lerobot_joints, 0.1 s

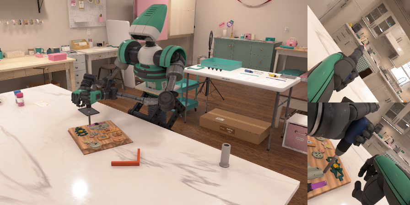R joints 28 27 -24 113 27 -60 9, 569 -96 121, 31 16 -94, 84 41 35, 3, tips 18 34 106, 18 61 108, 6 44 74, -10 41 66, -21 39 59. L joints 51 24 -68 101 139 54 -3, 608 -53 233, 65 -76 7, -76 -65 -1, 0, tips 65 -95 80, 22 -37 73, 5 -36 73, -11 -30 66, -28 -39 71. Torso joints 225. Base. Camera 1409 1269 713, -70 -63 -34, -68 74 2
{"right_j1.pos": 28.3, "right_j2.pos": 26.5, "right_j3.pos": -24.0, "right_j4.pos": 112.7, "right_j5.pos": 27.3, "right_j6.pos": -60.4, "right_j7.pos": 9.2, "right_grip.pos": 4, "right_thumb_x.pos": 17.8, "right_thumb_y.pos": 33.9, "right_thumb_z.pos": 106.2, "right_index_x.pos": 18.0, "right_index_y.pos": 60.6, "right_index_z.pos": 108.0, "right_middle_x.pos": 6.2, "right_middle_y.pos": 44.0, "right_middle_z.pos": 73.7, "right_ring_x.pos": -10.0, "right_ring_y.pos": 40.6, "right_ring_z.pos": 65.7, "right_little_x.pos": -21.3, "right_little_y.pos": 39.0, "right_little_z.pos": 59.3, "left_j1.pos": 51.4, "left_j2.pos": 24.3, "left_j3.pos": -67.7, "left_j4.pos": 101.5, "left_j5.pos": 139.0, "left_j6.pos": 53.7, "left_j7.pos": -3.4, "left_grip.pos": 0, "left_thumb_x.pos": 64.9, "left_thumb_y.pos": -95.2, "left_thumb_z.pos": 79.7, "left_index_x.pos": 21.9, "left_index_y.pos": -36.9, "left_index_z.pos": 72.6, "left_middle_x.pos": 4.9, "left_middle_y.pos": -36.2, "left_middle_z.pos": 73.0, "left_ring_x.pos": -10.8, "left_ring_y.pos": -29.5, "left_ring_z.pos": 65.6, "left_little_x.pos": -27.8, "left_little_y.pos": -38.9, "left_little_z.pos": 70.8, "t1.pos": 225.4, "forward.pos": 0.0, "left.pos": 0.0, "turn_left.pos": 0.0}

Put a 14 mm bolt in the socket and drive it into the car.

{"right_j1.pos": 28.3, "right_j2.pos": 26.6, "right_j3.pos": -24.0, "right_j4.pos": 112.7, "right_j5.pos": 27.3, "right_j6.pos": -60.5, "right_j7.pos": 9.2, "right_grip.pos": 4, "right_thumb_x.pos": 17.0, "right_thumb_y.pos": 33.9, "right_thumb_z.pos": 106.3, "right_index_x.pos": 17.9, "right_index_y.pos": 60.5, "right_index_z.pos": 107.9, "right_middle_x.pos": 6.1, "right_middle_y.pos": 44.2, "right_middle_z.pos": 73.1, "right_ring_x.pos": -10.0, "right_ring_y.pos": 40.6, "right_ring_z.pos": 65.8, "right_little_x.pos": -20.6, "right_little_y.pos": 39.3, "right_little_z.pos": 59.4, "left_j1.pos": 51.4, "left_j2.pos": 24.3, "left_j3.pos": -67.7, "left_j4.pos": 101.4, "left_j5.pos": 139.3, "left_j6.pos": 53.7, "left_j7.pos": -3.7, "left_grip.pos": 0, "left_thumb_x.pos": 64.8, "left_thumb_y.pos": -95.7, "left_thumb_z.pos": 79.8, "left_index_x.pos": 22.0, "left_index_y.pos": -38.8, "left_index_z.pos": 67.7, "left_middle_x.pos": 4.9, "left_middle_y.pos": -38.3, "left_middle_z.pos": 67.9, "left_ring_x.pos": -10.9, "left_ring_y.pos": -30.9, "left_ring_z.pos": 61.2, "left_little_x.pos": -28.0, "left_little_y.pos": -39.7, "left_little_z.pos": 68.2, "t1.pos": 225.5, "forward.pos": 0.0, "left.pos": 0.0, "turn_left.pos": 0.0}
